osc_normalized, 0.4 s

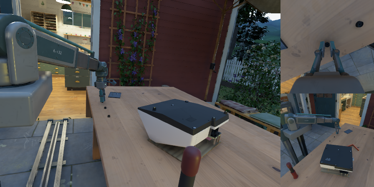R 417 543 787, 10 -5 -99, -49 -87 0, 15. Base. Camera 261 -583 1163, 35 90 -26, 94 -33 10

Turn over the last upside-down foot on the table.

[0.021, -0.005, -0.005, 0.212, 0.375, 0.000, 0.79, 0.000, 0.000, 0.000]
